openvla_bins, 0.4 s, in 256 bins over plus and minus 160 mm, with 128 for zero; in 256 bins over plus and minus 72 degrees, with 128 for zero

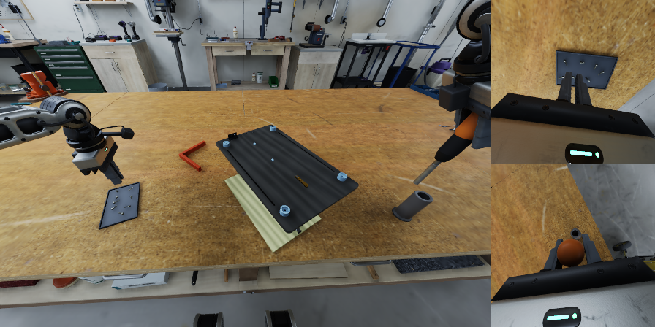R 430 -54 310, 49 71 50, -21 65 -73, 35. L -388 45 495, 0 74 67, 27 64 -72, 8. Base. Head -2 42. Camera 444, 0 -74 -67

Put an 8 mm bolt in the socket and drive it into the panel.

121 125 127 128 128 128 57 135 139 128 128 78 83 21 128 128 128 128 128
